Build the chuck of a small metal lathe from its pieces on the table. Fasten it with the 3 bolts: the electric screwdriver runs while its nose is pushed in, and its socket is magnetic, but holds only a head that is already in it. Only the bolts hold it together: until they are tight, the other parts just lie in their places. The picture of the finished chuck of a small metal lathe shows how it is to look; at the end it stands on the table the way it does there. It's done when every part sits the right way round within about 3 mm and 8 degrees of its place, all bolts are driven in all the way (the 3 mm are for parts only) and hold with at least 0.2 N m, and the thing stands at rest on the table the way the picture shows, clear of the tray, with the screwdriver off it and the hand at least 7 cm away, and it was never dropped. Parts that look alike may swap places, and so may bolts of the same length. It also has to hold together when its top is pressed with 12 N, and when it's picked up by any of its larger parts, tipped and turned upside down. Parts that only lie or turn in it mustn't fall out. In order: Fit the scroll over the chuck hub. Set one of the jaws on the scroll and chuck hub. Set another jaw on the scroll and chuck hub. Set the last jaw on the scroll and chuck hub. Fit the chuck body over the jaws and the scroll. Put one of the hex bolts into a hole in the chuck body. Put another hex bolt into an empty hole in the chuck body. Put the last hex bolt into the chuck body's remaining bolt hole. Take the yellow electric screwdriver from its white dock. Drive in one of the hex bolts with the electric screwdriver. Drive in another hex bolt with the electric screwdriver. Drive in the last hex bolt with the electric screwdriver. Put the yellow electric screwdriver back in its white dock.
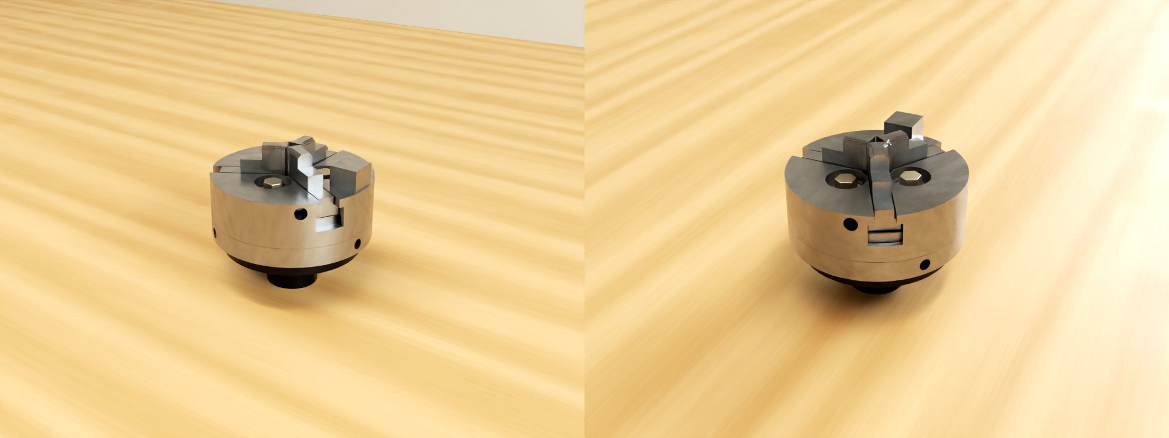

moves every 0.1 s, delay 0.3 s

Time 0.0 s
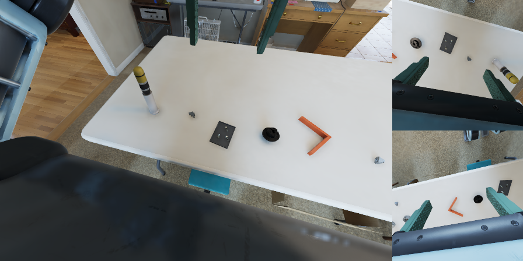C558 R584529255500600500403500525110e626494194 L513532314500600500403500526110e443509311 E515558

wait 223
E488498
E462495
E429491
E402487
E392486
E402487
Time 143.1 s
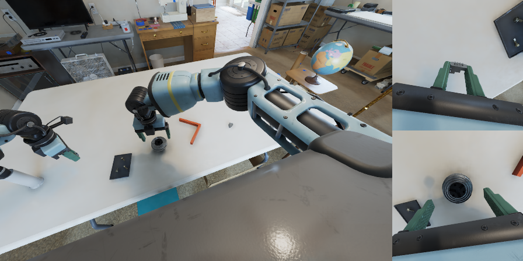C553 R455626332500600501599500514100e527547318 L376624310502600501582499443030e369543236 E480553

L547493514499467489500
R500499500 L549495515498467488500
R500495500500500500503 L549495515497466487500e508499514
R501488501 L548495514496466487500
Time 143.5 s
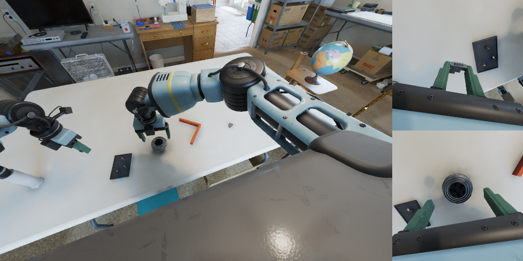C553 R455626332500600501599500514100e527547318 L393618314514599505597487481030e371543239 E480553

R507482503498499505484 L546495513494467487500
R517478504495496512500 L546495512493468487500
R527476507493495519477 L547495513492468486500
R532474509492494523500 L548494512491468485500
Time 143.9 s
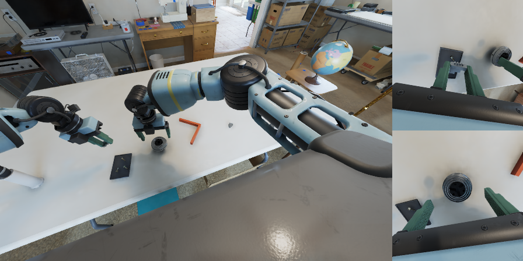C553 R455623332499600501599500514101e530545320 L414616321529595510590470531030e375543245 E480553

R534474511492494525481 L547494511490469485500e511499515
R535475512492494525500 L546494512489470485500
R536475512493494525481 L546494513488470485500
R536474512494494526500 L546493512486471484500
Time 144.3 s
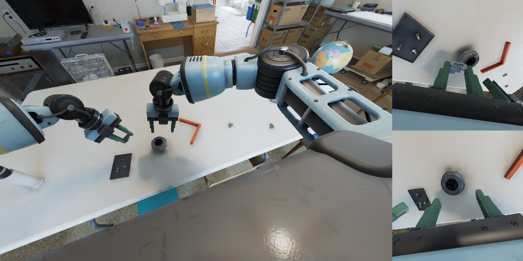C553 R467612335471595489593531521063e561545326 L435613326542589515557461573030e379543252 E480553

R531478509494495524487 L546493511485472483500
R523484506495496520500 L547493513485472483500
R512493502497497515497 L544494513485474484500
R500503499498498509500 L538495511486478485500
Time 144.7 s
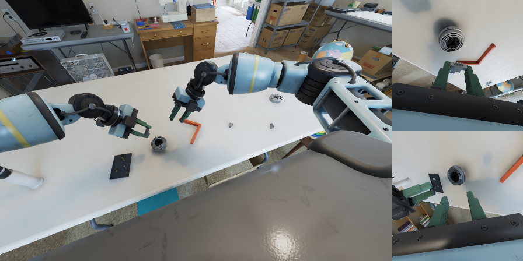C553 R483600340439576477573565523030e588553321 L455610331554582520510470595030e386544259 E480553

R490509496498499505500 L529496508489484488500
R485512494 L518498505493490492500
R487511495 L509499503496494496500
R491507496
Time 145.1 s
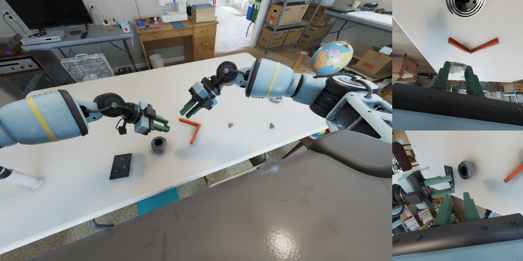C553 R486598341427562472558578523024e592559319 L473608336564573524471494595030e393545265 E480553

R495504498 L501499500
hold
hold
hold
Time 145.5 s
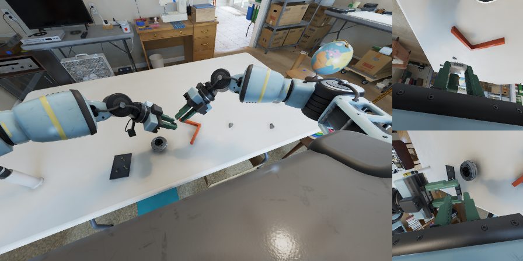C553 R481602339426561471557579522024e590561320 L477607337566571525464501593030e395545266 E480553

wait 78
R498502499
R495504498500500499500
R492507498
R490508498499500499500
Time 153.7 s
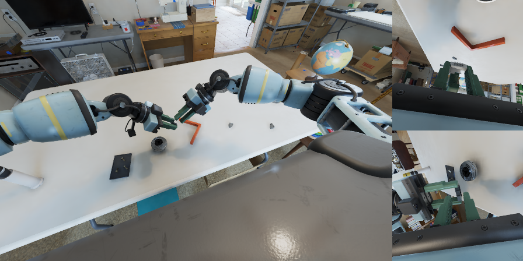C553 R481603339426561471557579522024e589561320 L477607337566571525464500593030e395545266 E480553

R492508497
R493505497
R497503499e498497501
hold
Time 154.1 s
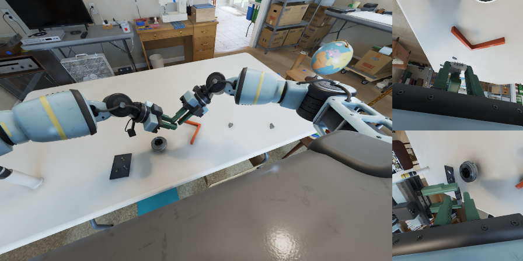C553 R477606338427562470558578522024e586562320 L477607337566571525464500593030e395545266 E480553

hold
hold
R500500500500500500476
hold
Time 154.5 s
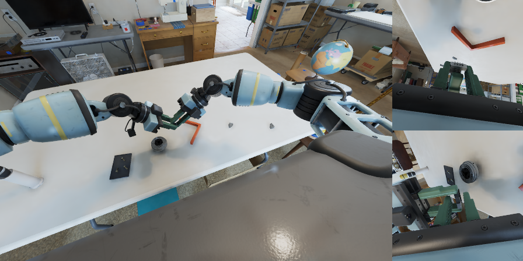C553 R476607337427562470558578522024e585562321 L477608337566571525464500593030e394545266 E480553

hold
hold
hold
hold
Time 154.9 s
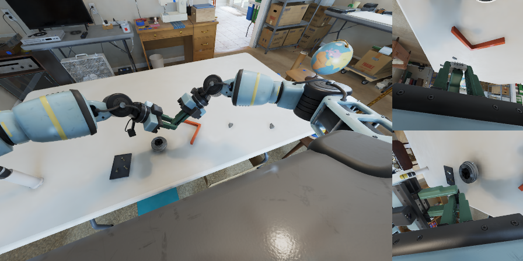C553 R476607337427562470558578522007e585562321 L477607337566571525464500593030e394545266 E480553

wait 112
L500501500500500500514
hold
L500500500500500500514
L497496499
L493492498
L486486495
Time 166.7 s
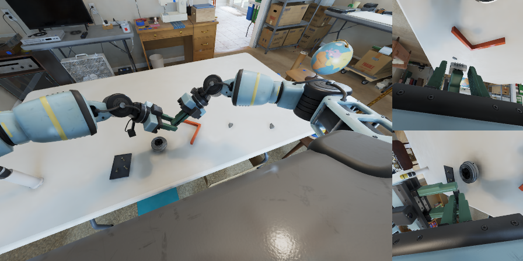C553 R476607337427562470558578522006e585562321 L477608337566571525464501593050e394545266 E480553

R499501500500501499500 L478483491500501502500
R498502500499503496500 L470487487501503505500
R496503499497505493500 L463494483502505508500
R493504499495508489500 L458501482502507511500
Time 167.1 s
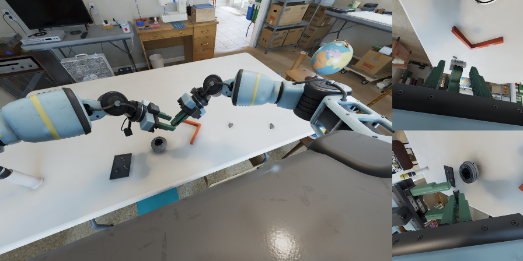C553 R476607337427562470558578522006e585562321 L472603336566571525464500593050e390541262 E480553

R490506498494511484500 L454504481502509513500
R489507499494514480500 L452505480502510514500
R488508499493518477500 L452504480502510514500
R486509499494522475500 L453504479501511513500
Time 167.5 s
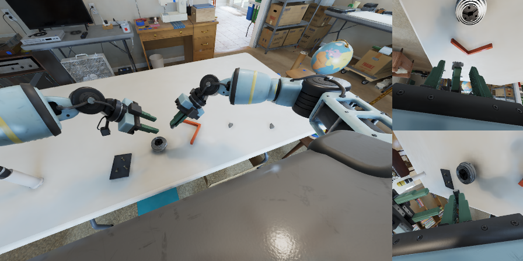C553 R474608337433570474570571511006e579556323 L456601328558578522473493596050e381536254 E480553

R486509499495524475500 L452504479500511513500e488490480
R486508499497525475500 L452503479500511513500
R486508499499526476500 L454503480500510513500
R485509499501527477500 L457505481499509512500
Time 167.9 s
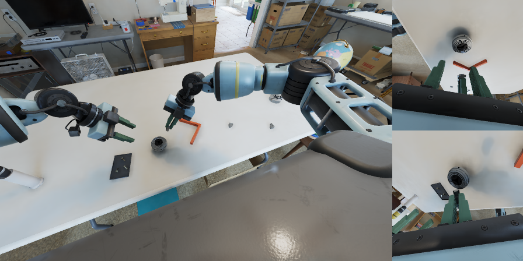C553 R468612336455587482589542482006e562545326 L435603319544588516490487599050e374533244 E480553

R485507500503527479500 L463502484499508510500
R488510499504522482500 L475501489499506507500
R492514499504517487500 L486501493500504504500
R496520499502510493500 L494501496500502502500
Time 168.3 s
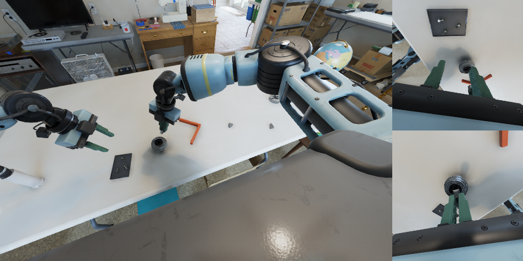C553 R462617336483598494584511447006e539538323 L415605311529595511507487599050e370531236 E480553

R498522499501504497500
R499517500
R500511500
hold
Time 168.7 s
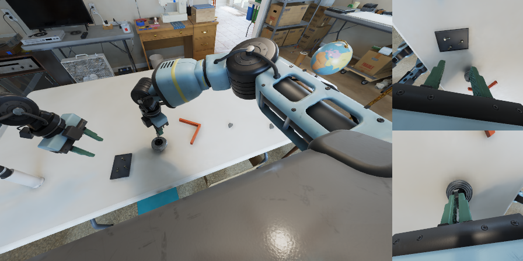C553 R459624336500600500571500430006e528542319 L410606308525596509513487598050e369531234 E480553

hold
R500500500
hold
hold
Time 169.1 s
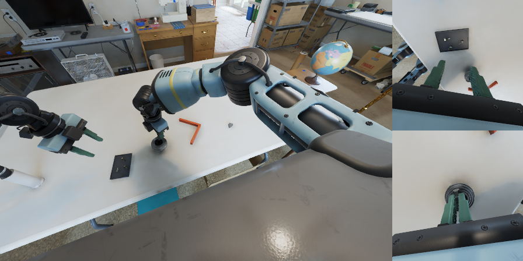C553 R458628336500600500571500430006e528543319 L410606308525596509513487598050e369531234 E480553

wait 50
R500501500
R500503500
R500504500
R500506500
R499506499
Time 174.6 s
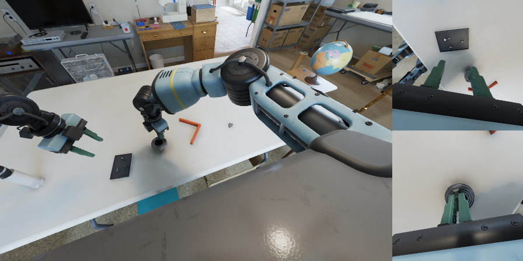C553 R458628336500600500571500430006e528544319 L410606308525596509513487598050e369531234 E480553

R499505499
R499503500
R500503500
R500502500
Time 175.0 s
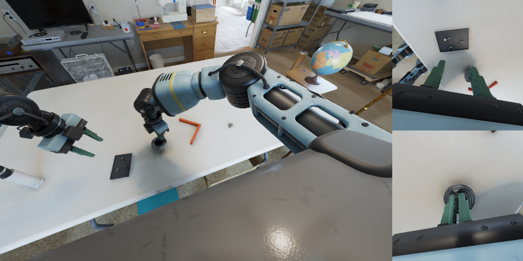C553 R458631336500600500571500430006e527545318 L410606308525596509513487598050e369531234 E480553

hold
hold
R500500500
hold
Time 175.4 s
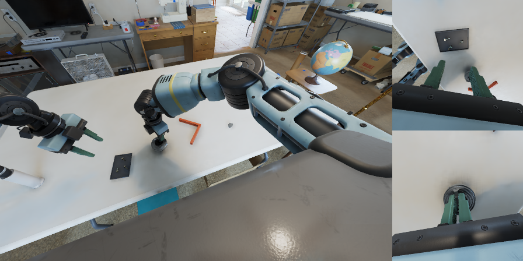C553 R458632336500600500571500430006e527546318 L410606308525596509513487598050e369531234 E480553

R499500500
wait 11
R500501500
hold
hold
R500501500
R501501499
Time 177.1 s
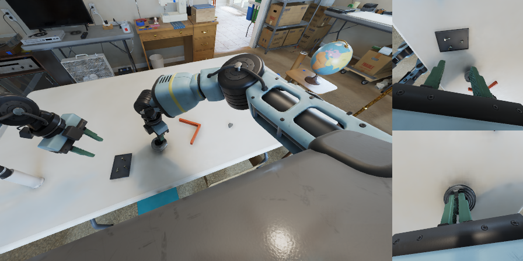C553 R458632336500600500571500430006e526546318 L410606308525596509513487598050e369531234 E480553

R501502499
hold
R500500500
hold
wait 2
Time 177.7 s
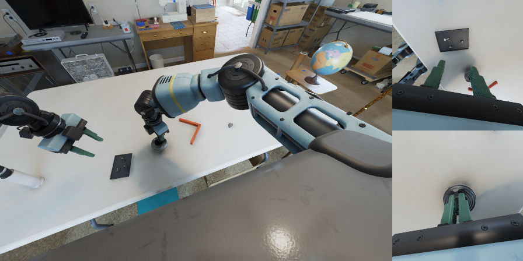C553 R458632335500600500571500430006e527546318 L410606308525596509513487598050e369531234 E480553

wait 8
R500500500500501500514
R500500500500501500503
hold
R500498500500500500504
R500494500500500500508
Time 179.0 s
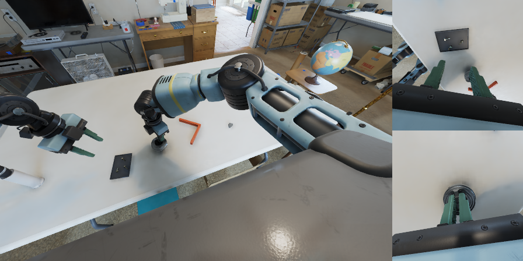C553 R458632335500600500571500429019e527546318 L410606308525596509513487598050e369531234 E480553

R499487500
R499483500
R500485500
R501490500
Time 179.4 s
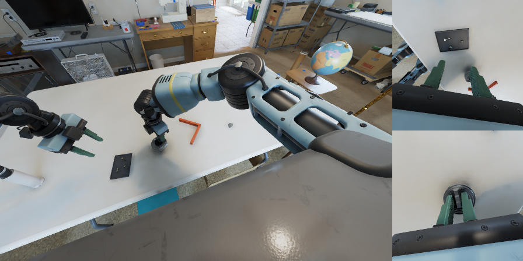C553 R458630335500600500571500429017e527545318 L410606308525596509513487598050e369531234 E480553

R500495500
hold
hold
hold
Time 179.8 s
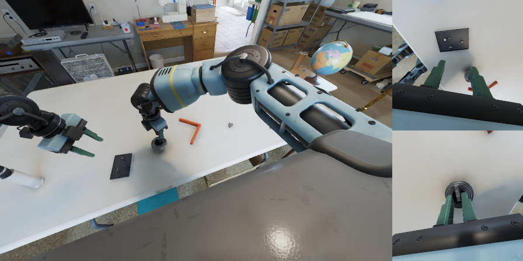C553 R458625335500600500571500429017e528542319 L410606308525596509513487598050e369531234 E480553

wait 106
R501500500500498500504
R506500502500495500500
R514499505500490500500
R525499508500482500500
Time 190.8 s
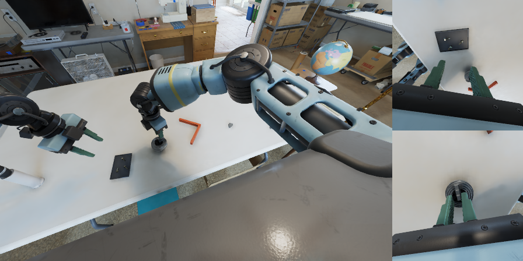C553 R458625335500600500571500429017e528542319 L410606308525596509513487598050e369531234 E480553

R534499511500475500504
R542498515500469500500
R546497517499466500504
R547498518500465500500
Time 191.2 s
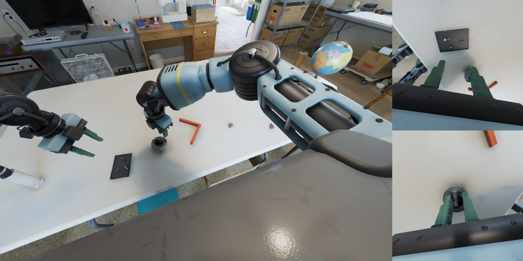C553 R466624338500600501584500446025e538540322 L410606308525596509513487598050e369531234 E480553

R546500517500464500504
R546499517500464499500
R547498517500464499504e539495500
R549498517500464500500
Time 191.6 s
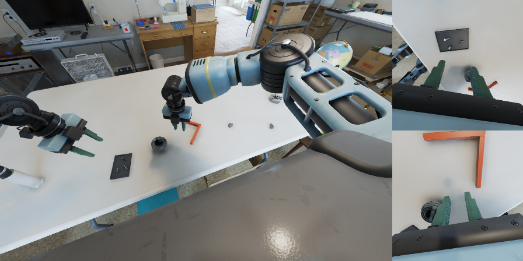C553 R486623345499600500600501494033e557539326 L410606308525596509513487598050e369531234 E480553

R549499516500464500504
R549498516500464500500
R549498517500464499504
R548498517500464499500
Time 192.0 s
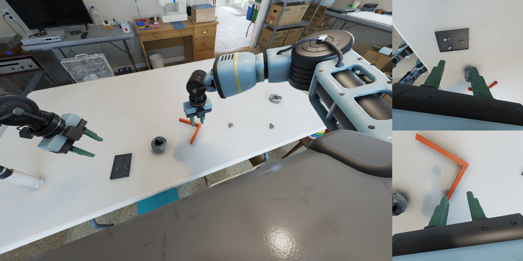C553 R507623353499600500588500547041e575538325 L410605308525596509513487598050e369531234 E480553

R547499517500464500503
R546500516500465500500e528500490
R542503514500468500500
R533508511500475500500
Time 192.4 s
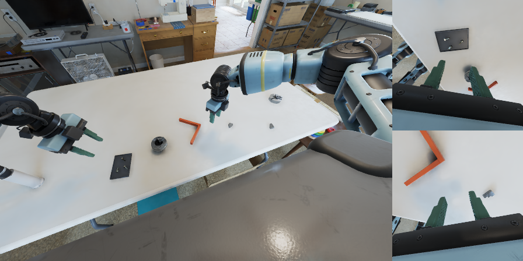C553 R528622360500600500551500586048e590539321 L410605308525596509513487598050e369531234 E480553

R523515507500483499500
R511519505500491500500
R503521502500497500505
R500516500
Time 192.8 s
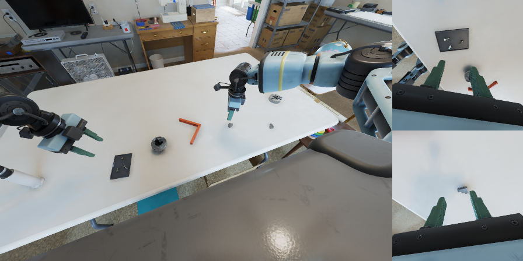C553 R544625366500600500511500599048e598541318 L410606308525596509513487598050e369531234 E480553

R500509500500500500497
hold
hold
R499500500
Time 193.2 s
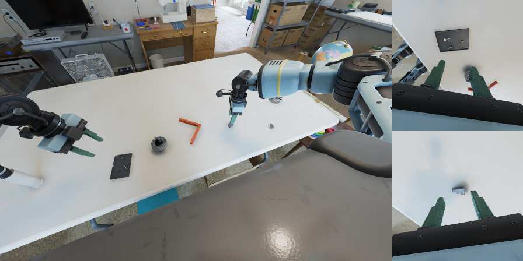C553 R546632367500600500506500600053e597544319 L410606308525596509513487598050e369531234 E480553

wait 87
R500501500
R501503500500501500500
R502506500500502500496
R503511500500503500500
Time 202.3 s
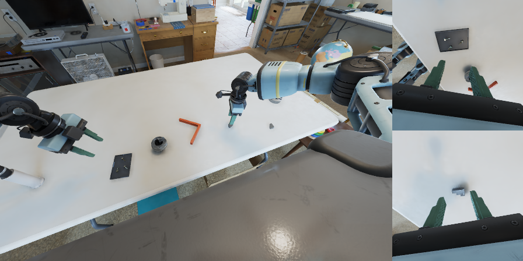C553 R546632367500600500506500600050e597545319 L410606308525596509513487598050e369531234 E480553

R505516500500504500500
R505518500500504500500
R504518500501504500500
R501516500
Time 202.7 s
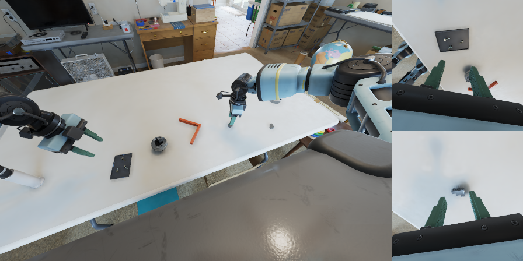C553 R547636367500600500509500600046e596547319 L410606308525596509513487598050e369531234 E480553

R500514500500501500503
R500510500e495502502
R500506500500500500495
R500502501
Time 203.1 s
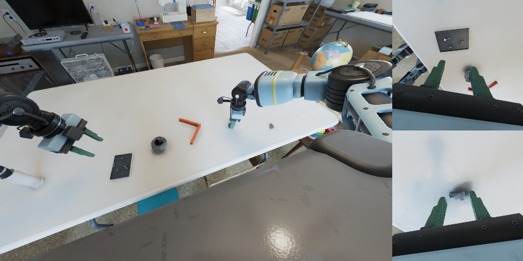C553 R548644367500600500514500599046e595551319 L410606308525596509513487598050e369531234 E480553

hold
hold
hold
hold
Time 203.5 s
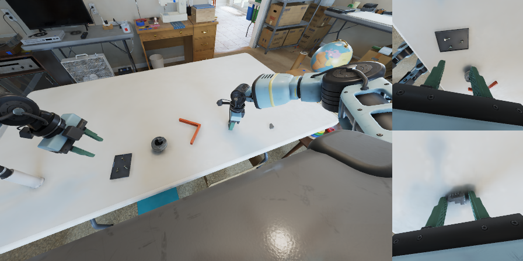C553 R548646367500600500514500599044e594551320 L410606308525596509513487598050e369531234 E480553

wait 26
R500500500500500500460
R500500500500500500460
R500500500500500500461
hold
hold
hold
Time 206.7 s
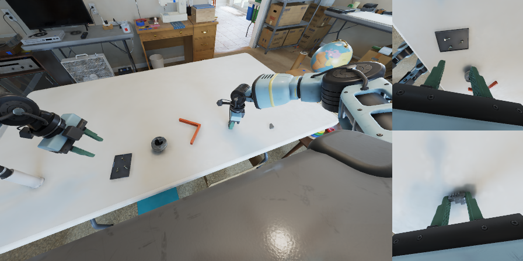C553 R548646367500600500514500599030e594551320 L410606308525596509513487598050e369531234 E480553

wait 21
R500497500
R500493500
R500486500
R499477499
R498469499
R497465500499501500500
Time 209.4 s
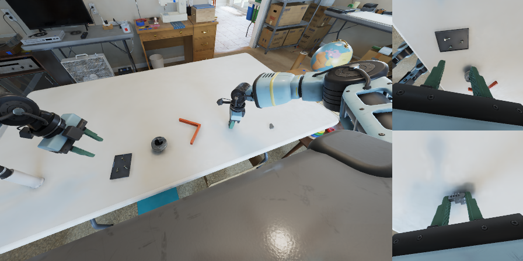C553 R548643367500600500514500599030e595549319 L410606308525596509513487598050e369531234 E480553

R495466499499505501500
R491469497499510502500
R486475494497515504500
R481481491496520505500
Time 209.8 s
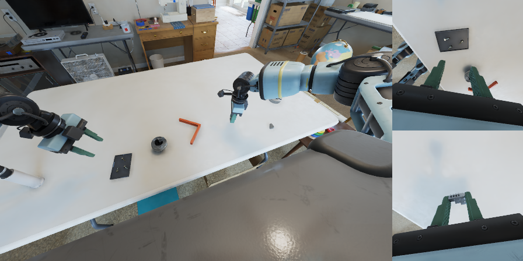C553 R547629366499600500517500598030e599543318 L410606308525596509513487598050e369531234 E480553

R475487489495526506500e497493501
R470492488494531508500 L501500501500501500503
R468495488492533508500 L506499503502503498500
R467495487490533507500 L513497505504506497492
